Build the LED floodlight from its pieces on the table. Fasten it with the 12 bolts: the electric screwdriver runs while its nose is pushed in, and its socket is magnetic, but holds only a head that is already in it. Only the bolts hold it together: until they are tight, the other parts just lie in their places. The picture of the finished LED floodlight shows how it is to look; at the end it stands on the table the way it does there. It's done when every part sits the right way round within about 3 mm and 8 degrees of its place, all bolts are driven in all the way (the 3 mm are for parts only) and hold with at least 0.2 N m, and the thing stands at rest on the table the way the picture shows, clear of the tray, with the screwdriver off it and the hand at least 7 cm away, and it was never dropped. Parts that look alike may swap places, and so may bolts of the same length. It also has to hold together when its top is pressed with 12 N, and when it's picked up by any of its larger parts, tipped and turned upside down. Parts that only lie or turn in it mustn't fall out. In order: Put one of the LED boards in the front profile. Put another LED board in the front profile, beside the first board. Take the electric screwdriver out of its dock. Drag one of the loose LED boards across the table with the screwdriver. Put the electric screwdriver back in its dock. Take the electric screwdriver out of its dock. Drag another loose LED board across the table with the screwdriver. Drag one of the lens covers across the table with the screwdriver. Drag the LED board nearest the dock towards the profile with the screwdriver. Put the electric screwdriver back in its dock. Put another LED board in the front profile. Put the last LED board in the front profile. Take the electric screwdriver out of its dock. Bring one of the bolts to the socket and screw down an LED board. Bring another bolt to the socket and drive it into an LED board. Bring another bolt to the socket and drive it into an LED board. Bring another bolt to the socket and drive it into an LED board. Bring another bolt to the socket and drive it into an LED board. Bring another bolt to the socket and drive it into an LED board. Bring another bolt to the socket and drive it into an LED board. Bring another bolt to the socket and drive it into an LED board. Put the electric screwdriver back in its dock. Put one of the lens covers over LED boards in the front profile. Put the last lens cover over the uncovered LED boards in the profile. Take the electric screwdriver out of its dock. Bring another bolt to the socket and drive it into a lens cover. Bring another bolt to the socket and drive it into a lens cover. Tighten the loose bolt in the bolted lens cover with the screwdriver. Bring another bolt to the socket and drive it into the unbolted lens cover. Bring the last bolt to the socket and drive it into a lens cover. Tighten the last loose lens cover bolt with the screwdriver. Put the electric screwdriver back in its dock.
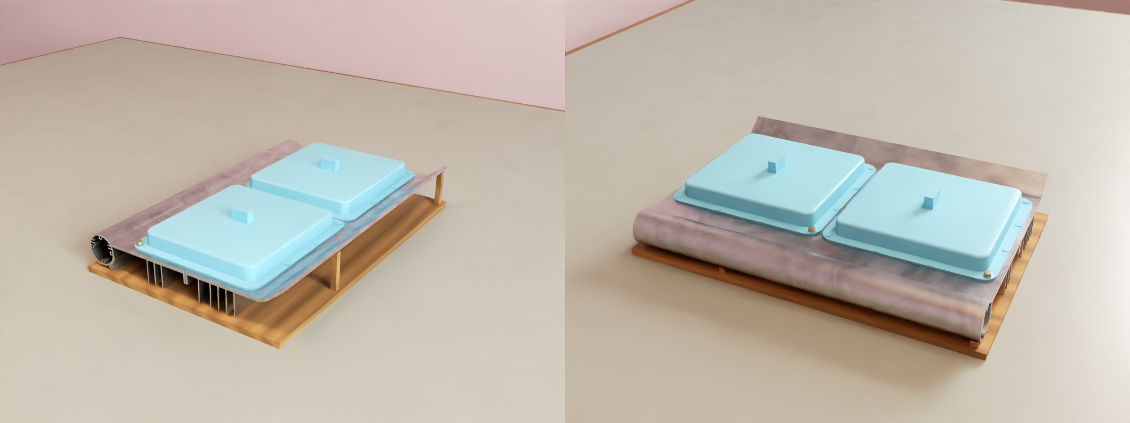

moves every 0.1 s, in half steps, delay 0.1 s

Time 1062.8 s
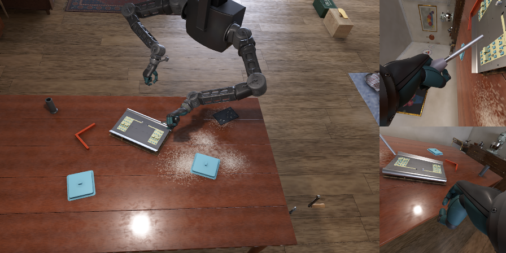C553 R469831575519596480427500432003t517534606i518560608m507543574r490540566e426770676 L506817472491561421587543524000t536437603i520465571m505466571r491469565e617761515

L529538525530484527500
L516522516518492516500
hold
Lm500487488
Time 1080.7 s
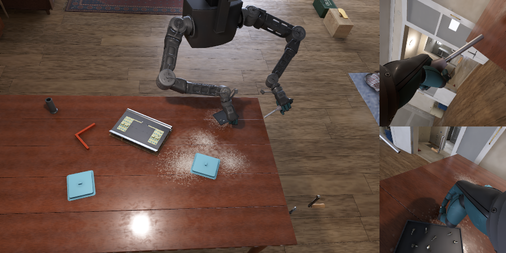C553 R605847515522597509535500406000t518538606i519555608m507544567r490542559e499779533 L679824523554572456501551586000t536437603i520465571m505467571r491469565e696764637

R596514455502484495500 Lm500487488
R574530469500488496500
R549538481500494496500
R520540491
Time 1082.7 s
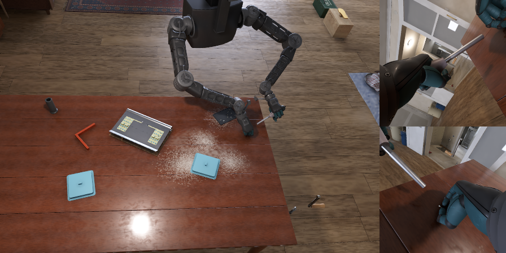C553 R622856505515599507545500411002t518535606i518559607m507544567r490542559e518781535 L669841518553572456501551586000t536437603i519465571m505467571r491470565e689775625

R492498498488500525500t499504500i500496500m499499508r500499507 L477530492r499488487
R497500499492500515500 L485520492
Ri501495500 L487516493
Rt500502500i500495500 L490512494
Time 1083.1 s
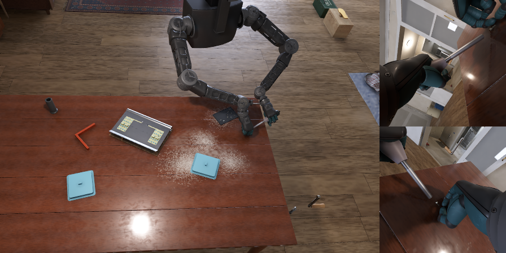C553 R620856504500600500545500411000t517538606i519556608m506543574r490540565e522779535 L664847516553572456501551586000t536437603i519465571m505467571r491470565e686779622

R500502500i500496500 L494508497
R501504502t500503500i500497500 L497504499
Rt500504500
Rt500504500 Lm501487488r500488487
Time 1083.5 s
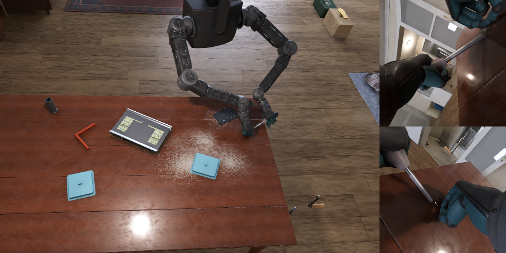C553 R620856504500600500545500411000t517540606i519552608m506543574r490541566e522779535 L663849515553572456501551586000t536437603i519465571m505467571r491470565e685780621

Rt501501499i501497499m500501499r500500499
R499506503t501502498i501496498m500500497r500500497 Li502490486
Rm500500497 Lm500487488
Rm500500497r500500497
Rm500500497r500500497
Rm500500497 Lr499488487
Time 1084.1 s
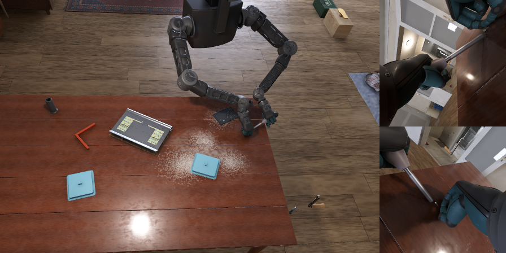C553 R620856504500600500545499411000t518540606i520551607m506543571r490541563e522779535 L663849515553573456501551586000t536437603i520465571m506466571r491470565e685780621

Rm500500497r500501498
Rm500501498r500501498 Lm499487488
hold
Lr498488487
hold
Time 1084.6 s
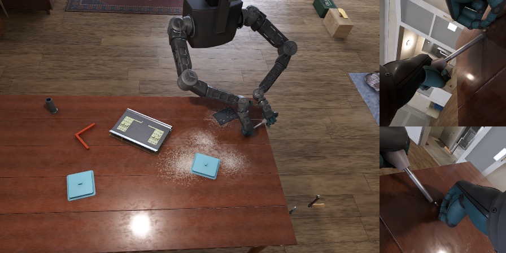C553 R620856504500600500545499411000t518540606i520551607m506544567r490542559e522779535 L663849515553573456501551586000t536437603i520465571m505466571r491470565e685780621

hold
hold
hold
hold
hold
hold
Lm500487488
hold
hold
hold
Lr499488486
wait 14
R500502504t501508495i501492495r500500501 L502498483500512500500r500487487
R503500505t502515490i503485490r500500501 L507498458502530499500e504480491
R505498504t503521486i503481486m500500498r500501499 L507498458502530499500
R507498501i503482486m500500497r500501498 L501498477
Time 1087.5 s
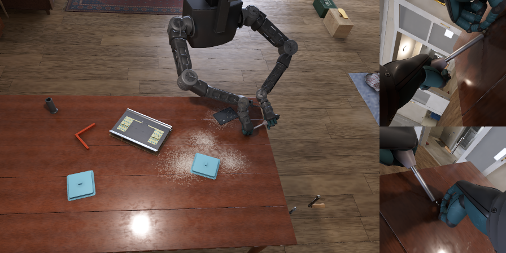C553 R620856504500600500545500411000t517541606i520550607m506544566r490542559e522779536 L664849508546573449514551585000t536437603i520465571m505466571r492469565e685777620

Rt504521485r500501497 L492502493
R504500503t504519487i504484487 L490502499r499488486
hold
R503502501 L497500499i501491485
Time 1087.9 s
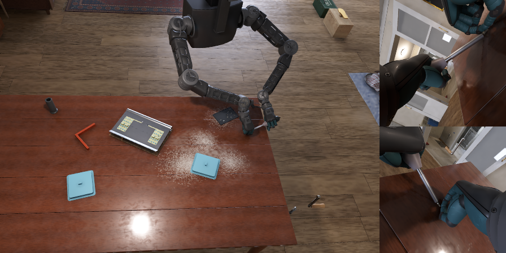C553 R621855505500600500545500411000t516541606i519550607m506544564r490543556e523779536 L662849507545573448515551585000t536437603i520465571m505466571r492470565e685777620

R499504498i504483487m500501500 Lr498488487
Rt504519486 Lm500487488
hold
Rt504519487
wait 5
L498500501
hold
L496502502
L496502502
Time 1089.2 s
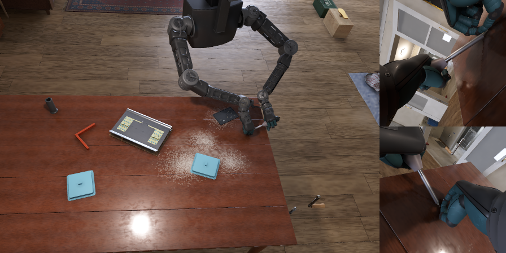C553 R621856505500600500545500411000t516541606i520550607m506545564r490543556e523779536 L662849507545573448514551585000t536437603i519465571m506466571r491470565e685778619

L494502501
L496500500
L495500498
L495500498
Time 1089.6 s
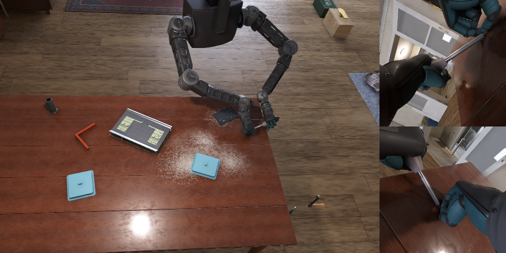C553 R621856505500600500545500411000t516541606i520550607m506545564r490543556e523779536 L661849507545573448514551585000t536437603i519465571m506466571r491470565e685778619

hold
L497496499
L500494500
L500494500501500497500
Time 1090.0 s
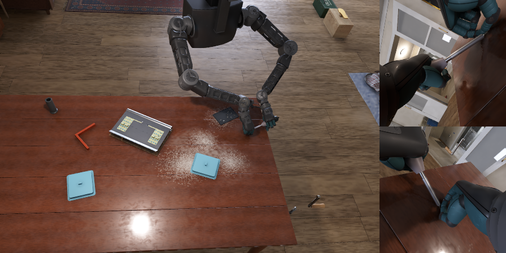C553 R621856505500600500545500411000t516541606i520550607m506545564r490543556e523779536 L660849507545573448515551585000t536437603i519465571m506466571r491470565e685778619

Lr499487487
L502500499
L503502501i502491486
L505504504
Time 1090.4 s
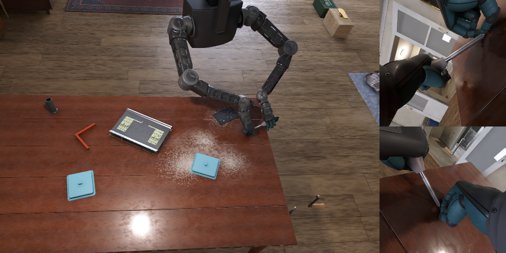C553 R621856505500600500545500411000t516541606i520550607m506545564r490543556e523779536 L660849507545573448515551585000t536437603i520465571m506466571r491470565e685778619

hold
L502502504
L498502501
L496500500
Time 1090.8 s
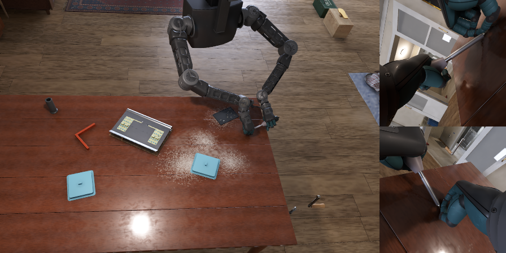C553 R621856505500600500545500411000t516541606i520550607m506545564r490543556e523779536 L661849508545573448514551585000t536437603i520465571m506466571r491470565e685778619

hold
L495498498
L496496497
L497494499
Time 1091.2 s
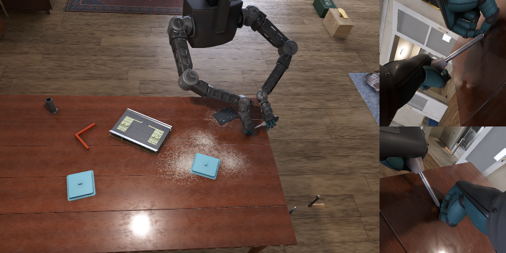C553 R621856505500600500545500411000t516541606i520550607m506545564r490543556e523779536 L660849508545573449515551585000t536437603i520465571m506466571r491470565e685778619

L502496499
L506500499
L506502499
L504504500
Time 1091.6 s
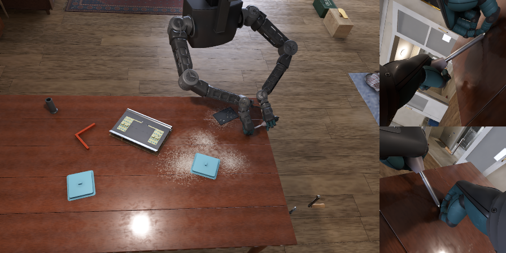C553 R621856505500600500545500411000t516541606i520550607m506545564r490543556e523779536 L661849507545573448515551585000t536437603i520465571m506466571r491470565e685778619

hold
L502502499r499488486
L499502498
L497502499
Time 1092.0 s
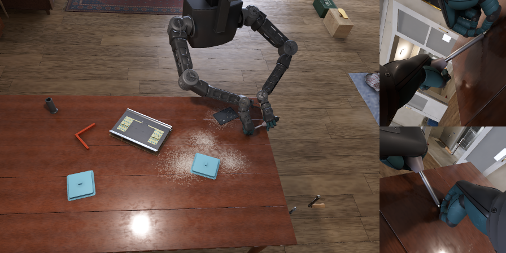C553 R621856505500600500545500411000t516541606i520550607m506545564r490543556e523779536 L661849507545573448515551585000t536437603i520465571m506466571r491470565e685778619

L496500500
L495498498
L495496498
L497494499
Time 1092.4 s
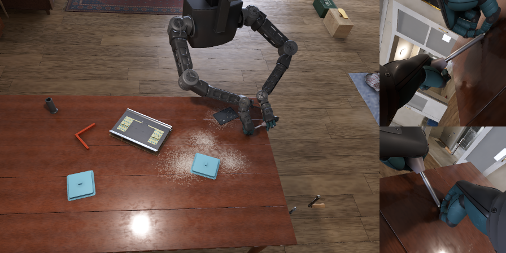C553 R621856505500600500545500411000t516541606i520550607m506545564r490543556e523779536 L660849507545573448515551585000t536437603i520465571m506466571r491470565e684778619

L501494502
L506492503e504488500
L512490505
L516486505i501491486
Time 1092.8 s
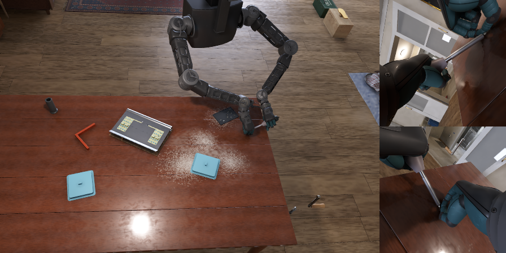C553 R621856505500600500545500411000t516541606i520550607m506545564r490543556e523779536 L661848507546573448515551585000t536437603i520465571m506466571r491470565e685777619

L519488506
L523484505m499487488
L519488506
L508494502
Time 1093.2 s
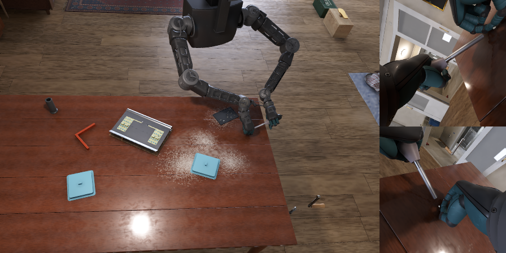C553 R621856505500600500545500411000t516541606i520550607m506545564r490543556e523779536 L666845509546573449515551585000t536437603i519465571m505466571r491470565e687775622

hold
Lm500487488
L500498500
hold
hold
hold
hold
hold
hold
hold
Lm500487488
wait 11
R497502499 L497500504500496500500
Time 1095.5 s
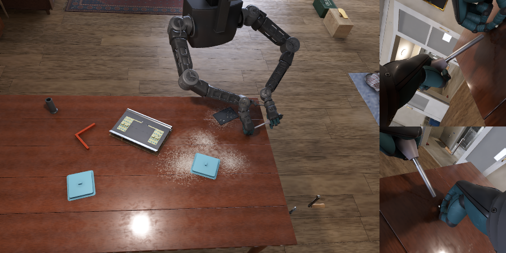C553 R621856505500600500545500411000t516541606i520550607m506545564r490543556e523779536 L666845509546573448515551585000t536437603i519465571m505466571r491470565e687775622

R491504496 L492506511500490500500
R490504494i504484487 L486510517501486502500
R491504496 L485512519501486502500
Ri504483487 L487512518500484500500i502491486
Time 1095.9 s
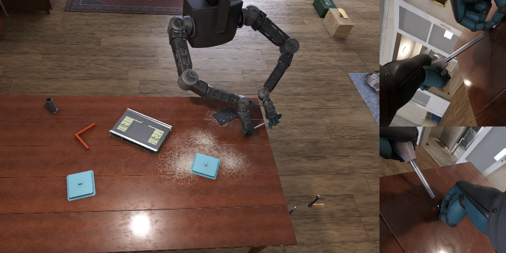C553 R621856504500600500545500411000t516541606i520550607m506545564r490543556e522779536 L665846511549573451510551586000t536437603i519465571m505466571r491470565e687776622

L488512520500484500500
L490510515500488500500r498488487e493506490
hold
hold
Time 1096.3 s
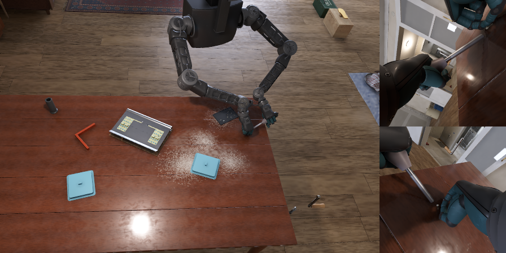C553 R620856504500600500545500411000t516541606i519550607m506545564r490543556e522779536 L662849515554572456501551586000t536437603i520465571m505466571r491470565e685779621

Ri504484487 L498500501
hold
Ri504483487 L498500501502500499500
Rt504519486
Rt504519487
hold
Lr499488487
hold
hold
L500500500
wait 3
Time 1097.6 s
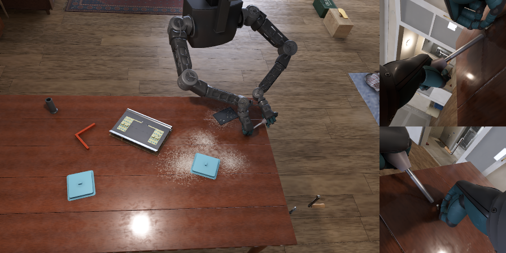C553 R620856504500600500545500411000t516541606i519550607m506545564r490543556e522779536 L662849515553573457500551586000t536437603i519465571m506466571r491470565e685779620

hold
hold
hold
Li501491485m501487488
hold
Lm500487488r499487487
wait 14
R495496498 L512492505m499487488
R492488498 L527480513
R496486497t504518488i504484488 L537472514
L539472513r499488486
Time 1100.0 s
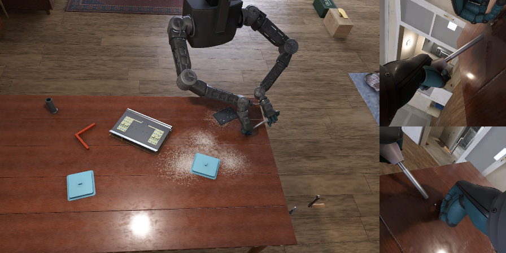C553 R619854504500600500545500411000t516541606i519550608m506545564r490543556e521778535 L667846517554572457500551586000t536437603i519465571m505466571r491469565e688776624

L525480509
hold
L500498500m500487488
Li502491486
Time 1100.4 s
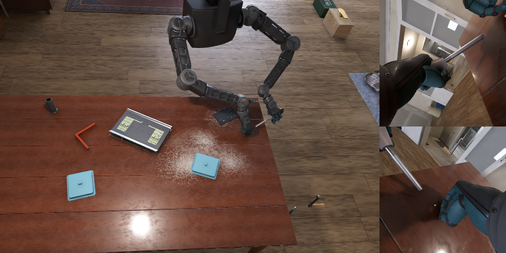C553 R619854503500600500545500411000t516541606i519550608m506545564r490543556e521778535 L670843518554572457501551586000t536437603i519465571m505467571r491470565e689775627

Rr500500501
R500500500
hold
R500498500e503492496
R501486502
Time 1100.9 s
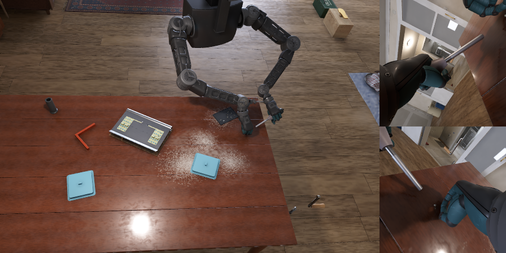C553 R619854503500600500545500411000t516541606i519550608m506545564r490543557e521778535 L670844518554572457501551586000t536437603i520465571m505466571r491470565e689775627

R502472504501504497500
R500466509504520486500t503513491i503489491m500500502r500499501
R498468517509536475500t502505496i501497496m500500504r500499505
R491486516511544469500t501494500i499509500m500499505r500499505 L500498500m500487488
